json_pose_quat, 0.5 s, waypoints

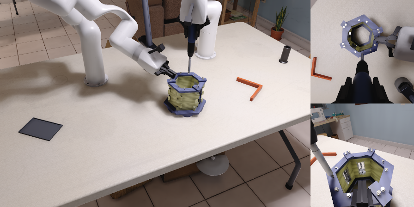R 378 -68 916, 73 58 -36, 58 -80 -11, 0. L 385 19 1092, 0 1 -100, -68 -73 0, 34. Camera 1307 -566 1572, -72 33 -62, 42 91 0
{"right": {"position": [0.378, -0.068, 0.916], "rotation": [0.218, -0.792, -0.224, -0.524], "gripper": 0.000}, "left": {"position": [0.385, 0.019, 1.092], "rotation": [0.002, -0.930, 0.367, 0.003], "gripper": 0.034}}

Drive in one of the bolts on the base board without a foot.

{"right": {"position": [0.375, -0.069, 0.908], "rotation": [0.217, -0.798, -0.225, -0.515]}, "left": {"position": [0.385, 0.019, 1.093], "gripper": 0.000}}
